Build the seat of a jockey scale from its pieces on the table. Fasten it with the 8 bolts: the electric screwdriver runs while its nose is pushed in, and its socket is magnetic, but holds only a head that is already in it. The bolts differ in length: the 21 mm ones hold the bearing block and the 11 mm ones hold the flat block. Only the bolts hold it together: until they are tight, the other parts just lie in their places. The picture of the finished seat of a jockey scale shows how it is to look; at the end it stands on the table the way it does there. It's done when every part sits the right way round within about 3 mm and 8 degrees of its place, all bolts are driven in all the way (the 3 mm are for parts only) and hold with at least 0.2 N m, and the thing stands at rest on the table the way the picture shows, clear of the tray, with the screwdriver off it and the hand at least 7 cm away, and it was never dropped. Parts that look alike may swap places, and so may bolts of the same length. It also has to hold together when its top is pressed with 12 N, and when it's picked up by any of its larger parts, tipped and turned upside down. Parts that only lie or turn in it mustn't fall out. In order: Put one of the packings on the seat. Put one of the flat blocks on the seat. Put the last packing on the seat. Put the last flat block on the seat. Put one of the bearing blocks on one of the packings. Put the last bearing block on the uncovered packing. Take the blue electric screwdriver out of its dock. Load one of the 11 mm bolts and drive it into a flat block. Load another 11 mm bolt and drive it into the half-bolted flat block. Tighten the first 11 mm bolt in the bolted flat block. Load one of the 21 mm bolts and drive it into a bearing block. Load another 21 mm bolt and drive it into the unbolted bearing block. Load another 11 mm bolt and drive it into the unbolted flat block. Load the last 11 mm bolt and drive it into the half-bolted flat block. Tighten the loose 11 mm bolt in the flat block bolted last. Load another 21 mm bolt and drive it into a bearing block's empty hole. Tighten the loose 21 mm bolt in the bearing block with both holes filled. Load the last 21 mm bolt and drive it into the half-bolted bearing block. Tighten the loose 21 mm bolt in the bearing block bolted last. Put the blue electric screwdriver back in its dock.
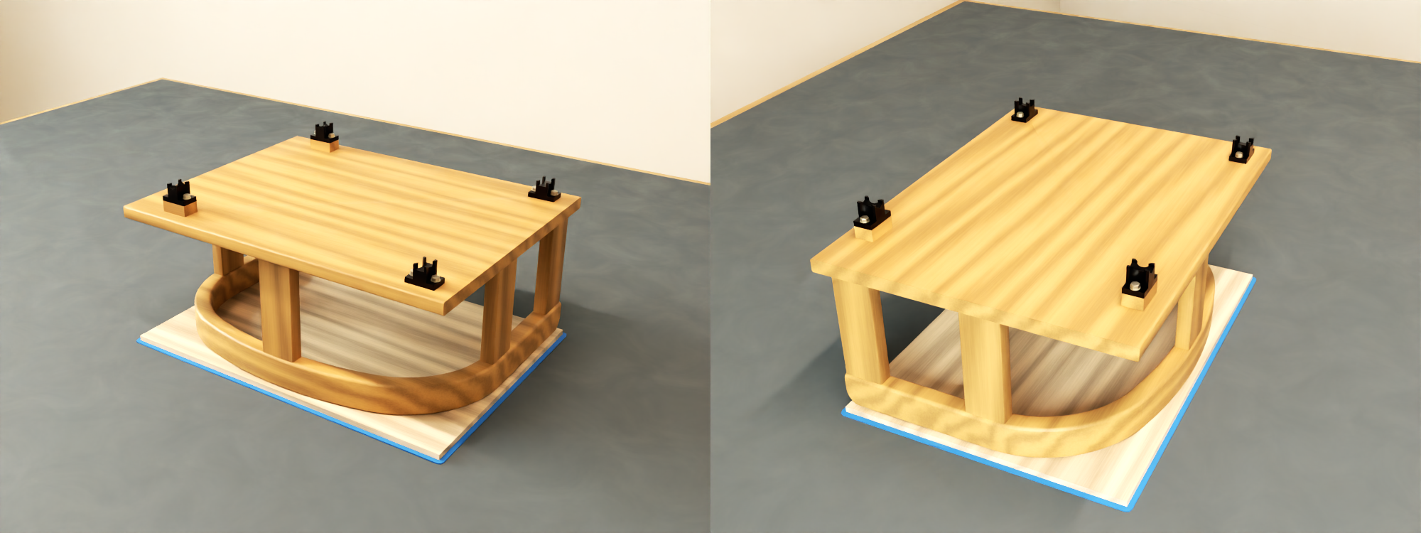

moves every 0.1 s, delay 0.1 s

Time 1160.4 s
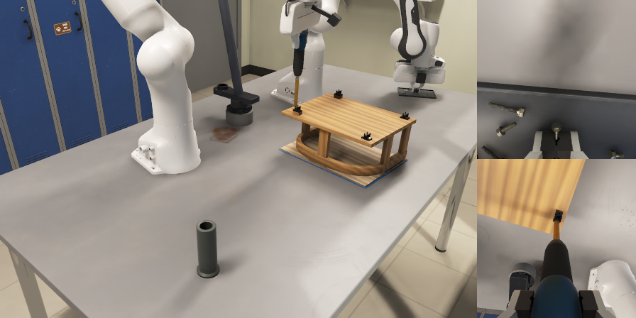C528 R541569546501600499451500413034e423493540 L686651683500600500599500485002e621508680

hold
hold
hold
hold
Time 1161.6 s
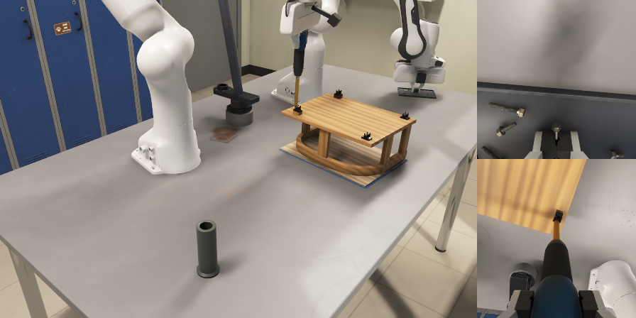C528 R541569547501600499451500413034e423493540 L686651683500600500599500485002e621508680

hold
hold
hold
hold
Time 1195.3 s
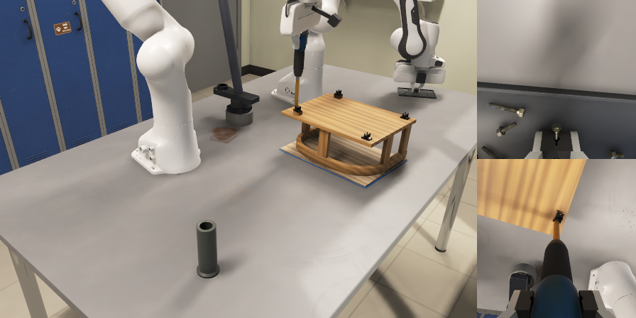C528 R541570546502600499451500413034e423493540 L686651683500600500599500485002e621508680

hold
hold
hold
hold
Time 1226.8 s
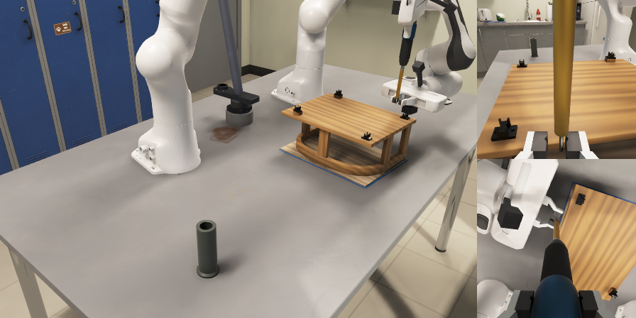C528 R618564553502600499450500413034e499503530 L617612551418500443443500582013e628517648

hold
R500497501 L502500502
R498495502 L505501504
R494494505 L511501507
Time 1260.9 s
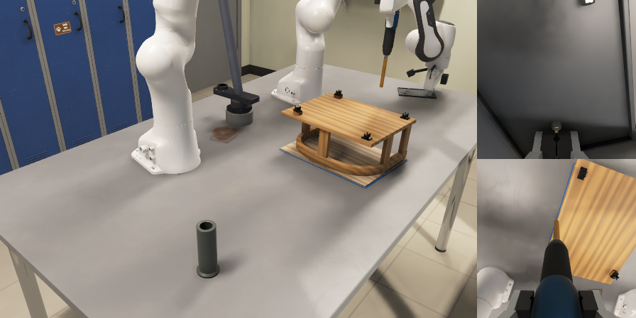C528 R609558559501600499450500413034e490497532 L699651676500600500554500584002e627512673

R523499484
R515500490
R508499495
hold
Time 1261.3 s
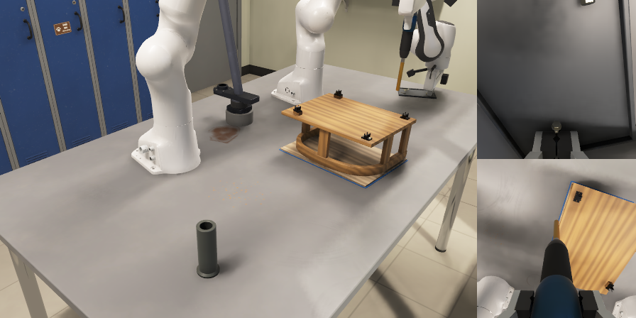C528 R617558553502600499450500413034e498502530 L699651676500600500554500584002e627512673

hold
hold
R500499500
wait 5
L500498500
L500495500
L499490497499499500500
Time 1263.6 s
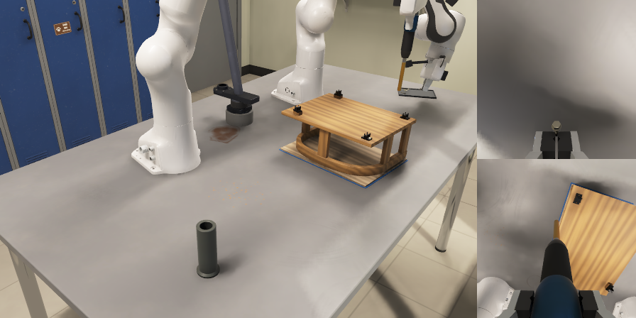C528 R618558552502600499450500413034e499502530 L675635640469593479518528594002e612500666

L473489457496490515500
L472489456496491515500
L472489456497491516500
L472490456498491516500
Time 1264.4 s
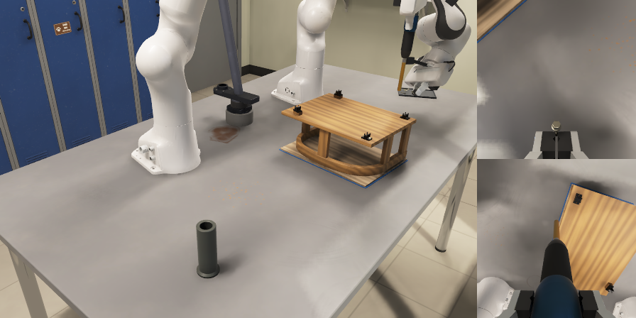C528 R618558552502600499450500413034e499502530 L652626605441571461478533592002e610499659

L473489457499493517500e508506495
L473489457499493517500
L473489457499493517500
L473489458499494517500
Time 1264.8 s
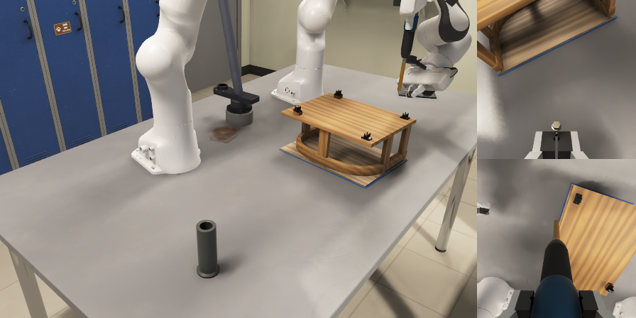C528 R618558552502600499450500413034e499502530 L640621587431555454461526588002e612501656

L473489458500495517500
L474488458500495518500
L473489457500496518500
L475490460500496516500
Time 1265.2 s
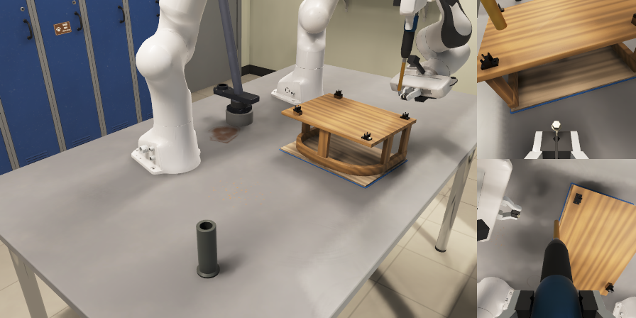C528 R618558552502600499450500413034e499502530 L628616569423538448450514585002e616504652

L477491463501497514500
L483493472501497512500
L488495482500498508500
L494498491499499504500
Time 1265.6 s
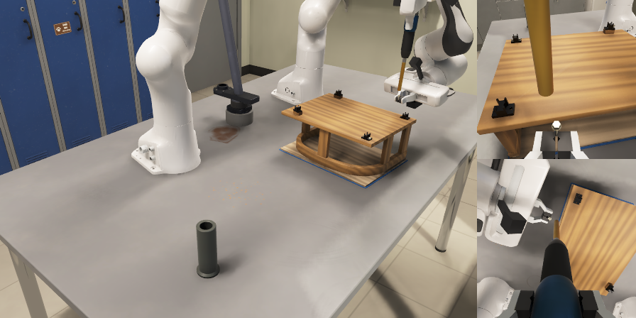C528 R618558552502600499450500413034e499502530 L619612554419522446445502583002e619508647

hold
hold
hold
hold
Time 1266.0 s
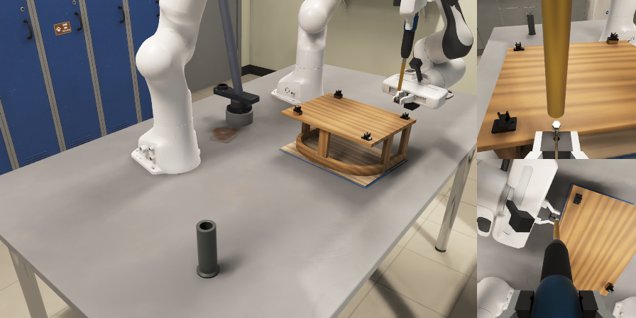C528 R618558552502600499450500413034e499502530 L617612552419519445444500583002e620510646

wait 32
R500500500
R500502500
R499504499
R500506499
R500506499
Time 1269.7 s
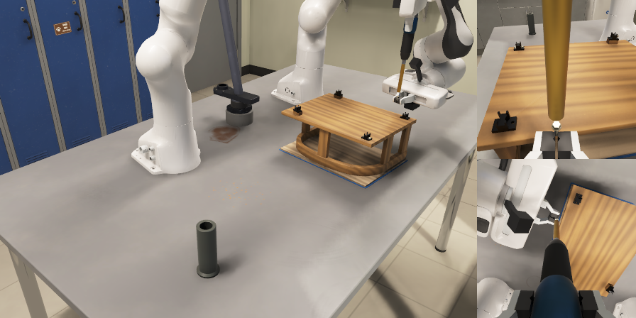C528 R617559552502600499450500413034e499502530 L617612552419519445444500583002e620509646

R500505500
R500503500
hold
R500501500
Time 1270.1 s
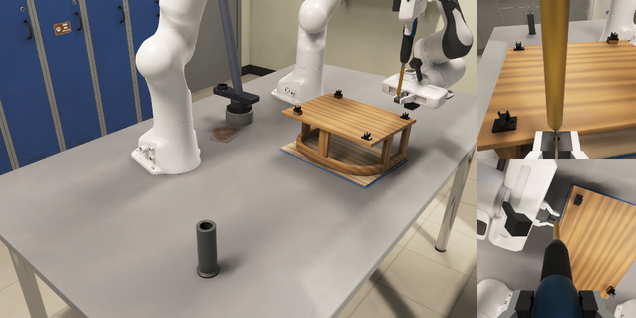C528 R618562552502600499450500413034e499502530 L617612552419519445444500583002e620509646

R500501500
R499502501
hold
R498501501 L500499499
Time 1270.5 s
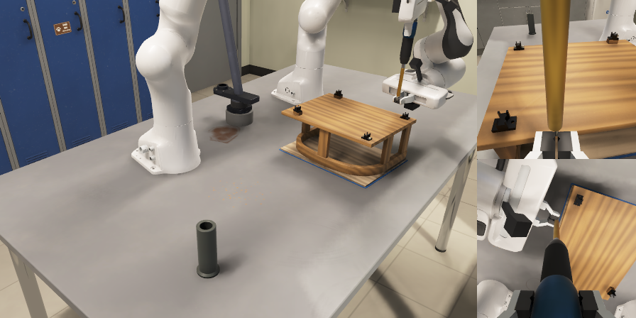C528 R617562552502600499450500413034e499502530 L617612552419519445444500583002e620510646

R499501499
R500501498
R499501500
hold
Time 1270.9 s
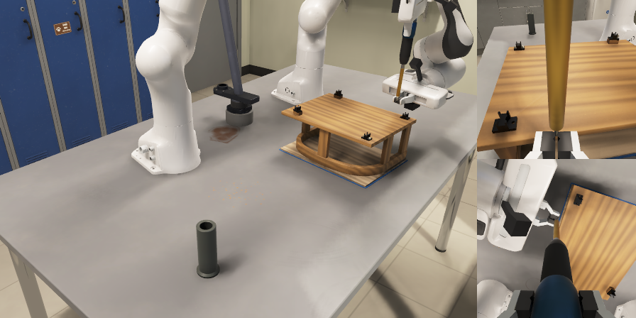C528 R617562552502600499450500413034e498502530 L617612552419519445444500583002e620510646

R501501501
R503501500
R501501501
R499501502
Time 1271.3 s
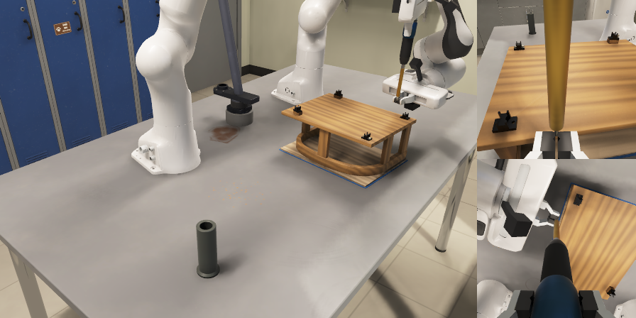C528 R617562552502600498450499413034e499502530 L617612552419519445444500583002e620510646

hold
L500499500
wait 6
R500501500
R500502499
R500504499
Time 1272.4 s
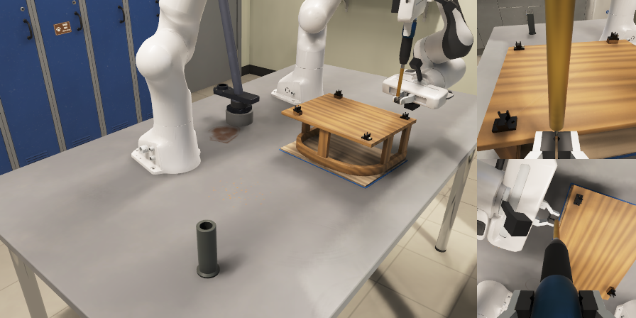C528 R617562553502600498450499413034e498502530 L617612552419519445444500583002e620510646

R501506499
R501507500 L500499500500500501500
R501508500 L500499500499500503500
L500498499496500505500
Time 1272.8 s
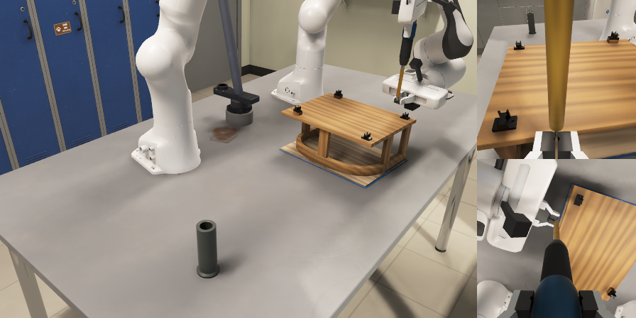C528 R617563552502600498450499413034e499502530 L617612552419519445444500583002e621510646

R500505500 L500498499495500507500
L499499500494500508500
L499499500495499508500e515513505
L500499500495499507500
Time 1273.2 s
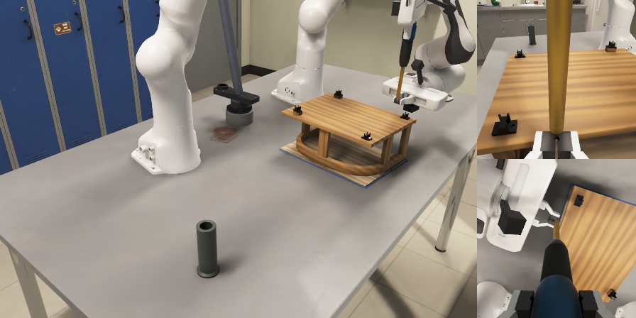C528 R617564552502600498450499413034e499502530 L617612552417509444444500583002e625514647

L500498499497500505500
R500501500
R500500500
R499498500
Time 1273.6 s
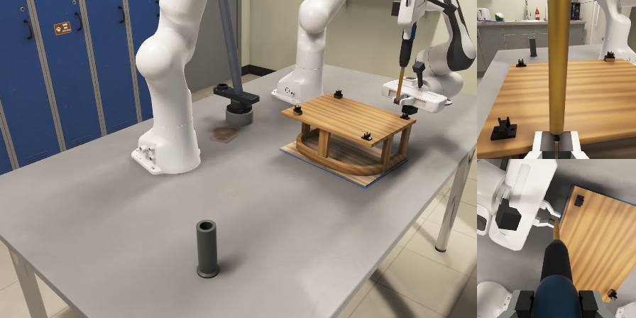C528 R617564552502600498450500413034e499502530 L617612551417500444444500583002e629517648

hold
R500499500
R500500500
hold
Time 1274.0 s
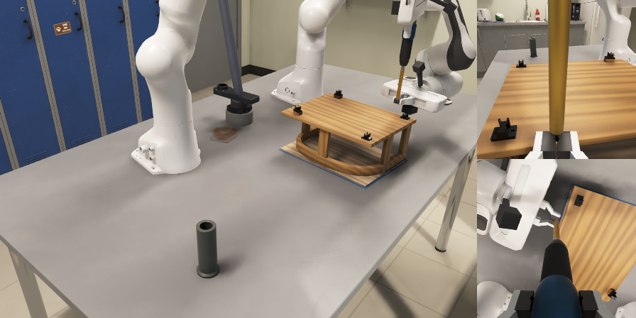C528 R617563552502600498450500413034e499502530 L617612551417500444444500583001e629517648

hold
hold
hold
hold
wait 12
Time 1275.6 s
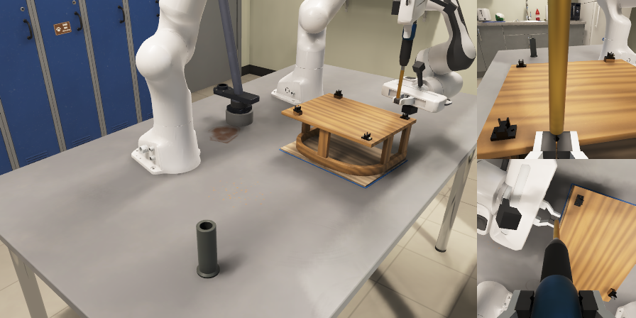C528 R617564552502600498450500413034e498502530 L617612551417500444444500583001e629517648

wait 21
L500500500500500500514
L500500500500500500513
hold
hold
L500500501
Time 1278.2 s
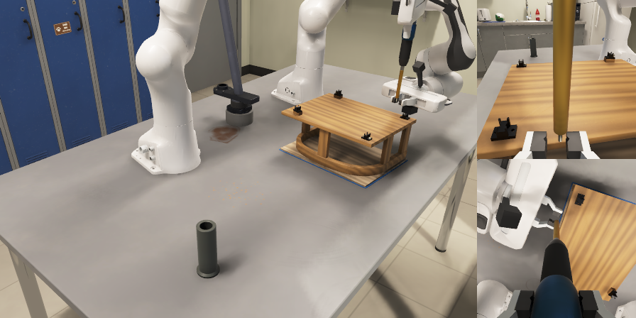C528 R617564552502600499450500413034e499502530 L617612551417500444444500583014e629517648

R500498500 L502500502
R500496499 L504501503
R501496496 L509501506
R501497491 L513502510
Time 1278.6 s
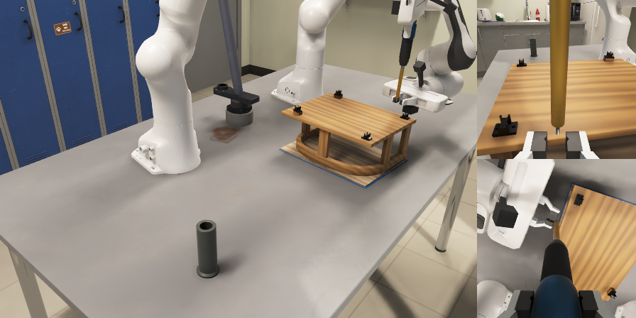C528 R617563552502600499450500413034e499502530 L618612552417500444444500583014e629517648

R501499483 L518502518501500497500
R501500477 L520503526502500495500
R501502475 L522505534503500491500
R501503477 L521509540505500489500
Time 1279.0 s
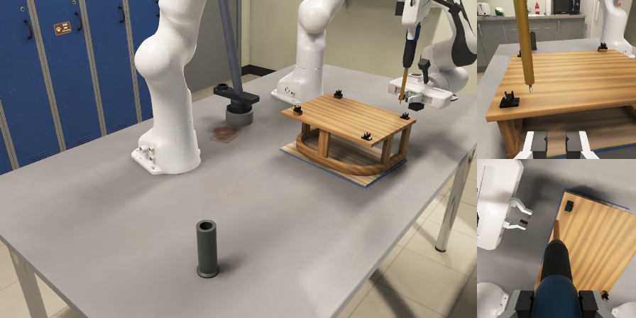C528 R618563545502600499450500413034e498502528 L626613561418506443443501582014e628516651

R501503483 L519510543506501487500
R501501489 L519512546507501485500
R500500495 L519512547508501485500
L520512547508501485496
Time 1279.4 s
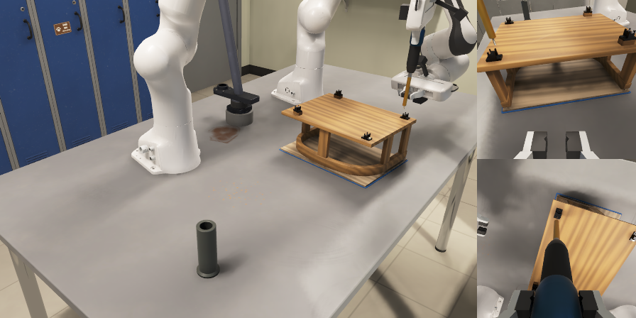C528 R618564538502600499450500413034e498502526 L634618580421526445444505583014e623509656

L519512547507502485500
L518512547507503484500
L518512548508502484500
L518513548508502485500
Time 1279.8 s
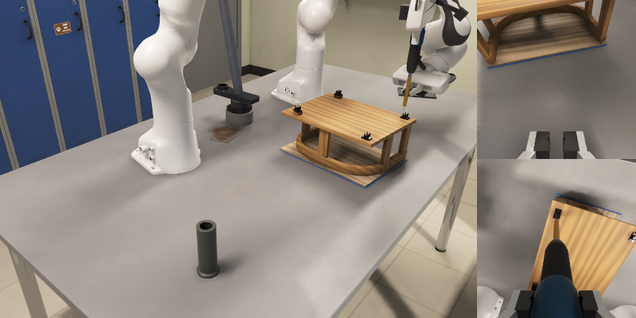C528 R618564538502600499450500413034e498502526 L643623599428548450448509585010e616503660

L518513547508502485500
L519512546508502485500
L520511547509503484500
L520512548509503485500
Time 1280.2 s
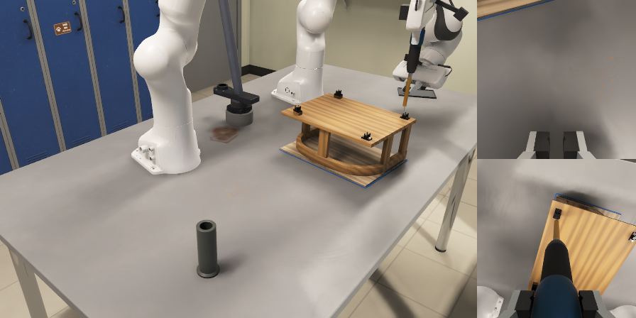C528 R618564538502600499450500413034e498502526 L651628619439567458452511587010e611499662

L520512547508503485500
L520512547508502485500
L520512547509503485500
L520512548509503485500
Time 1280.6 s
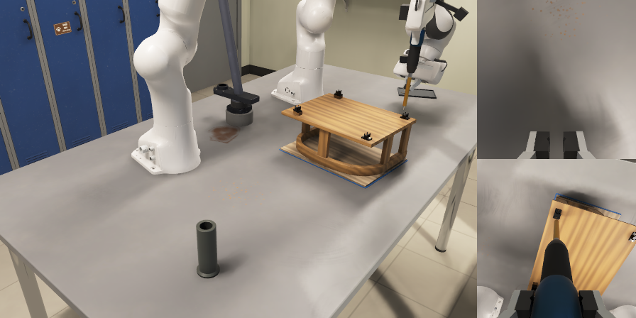C528 R618564538502600499450500413034e498502526 L659633639454583468457511590010e608498665

L520511548509503485500
L520511547509502485500e500500510
L519511547510503485500
L519511548510503485500
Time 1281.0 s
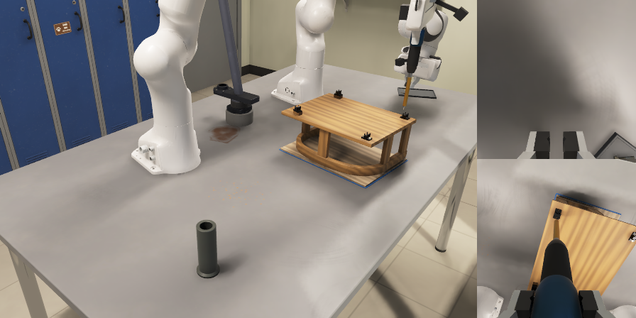C528 R618564538502600499450500413034e498502526 L668638659471594480463508592010e608497668

L520511548510503485500
L520511547509503486500
L518510542508503487500
L516508536508502489500
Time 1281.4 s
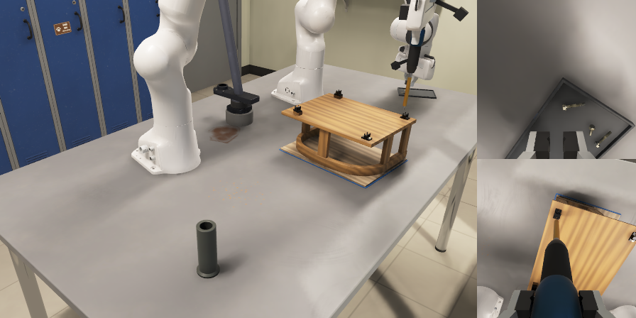C528 R618564538502600499450500413034e498502526 L676642679490599493468504595010e611499672

L510506525506501492500
L507504515504501495500
L503502506502501497500
L501501502
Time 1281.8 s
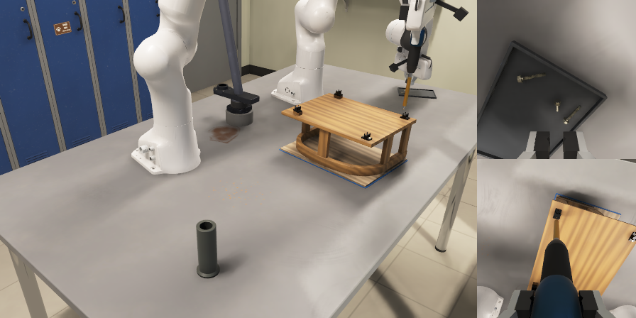C528 R618564538502600499450500413034e498502526 L680644688499600500470500595010e614502674

hold
hold
hold
hold
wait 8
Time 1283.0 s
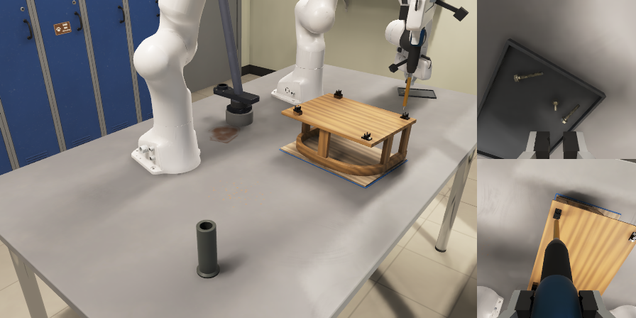C528 R618564538502600499450500413034e498502526 L680644689500600500471500596010e614502674

hold
hold
hold
hold
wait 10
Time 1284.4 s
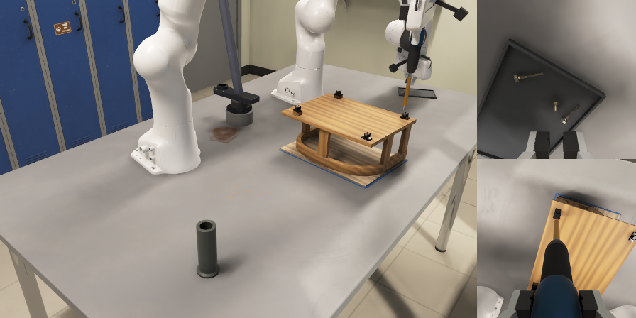C528 R618564538502600499450500413034e498502526 L680644689500600500471500596010e614502674

hold
hold
hold
hold
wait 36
